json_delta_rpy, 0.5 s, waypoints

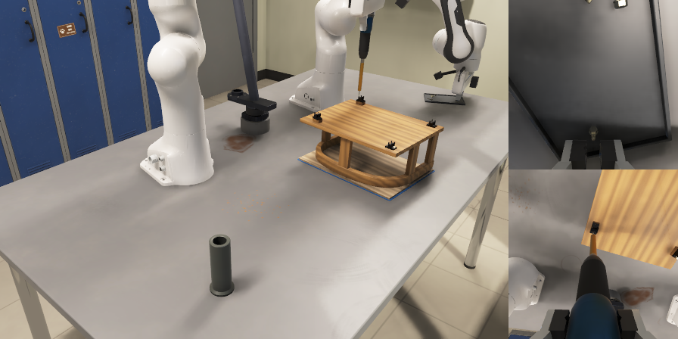R 311 124 368, 3 0 -100, 18 -98 0, 34. L 433 727 25, 0 0 -100, -13 99 0, 10. Camera 939 -1093 620, -58 67 -47, 76 65 0

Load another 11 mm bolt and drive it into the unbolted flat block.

{"right": {"position": {"x": 0.1, "y": -0.1, "z": -4.4}, "rotation": {"roll": 0.0, "pitch": 0.3, "yaw": 0.2}, "grip": 0.00}, "left": {"position": {"x": -0.9, "y": 0.1, "z": -8.5}}}
